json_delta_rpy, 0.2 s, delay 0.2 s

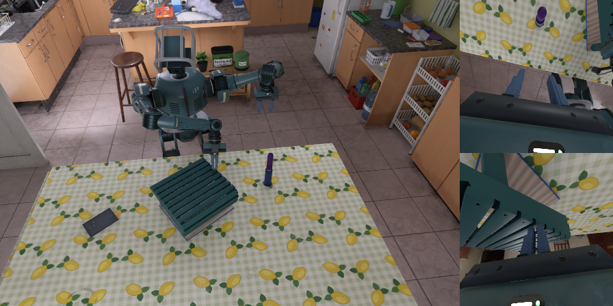R 483 55 190, 58 -20 -79, 20 97 -10, 6. L 388 351 405, 0 0 -100, -18 -98 0, 46. Base. Camera 1496 -163 1283, -69 20 -70, 30 95 -2

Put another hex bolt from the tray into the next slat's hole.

{"right": {"position": {"x": -0.5, "y": 0.0, "z": 0.0}, "rotation": {"roll": 0.1, "pitch": -0.1, "yaw": 0.2}, "grip": 0.19}}
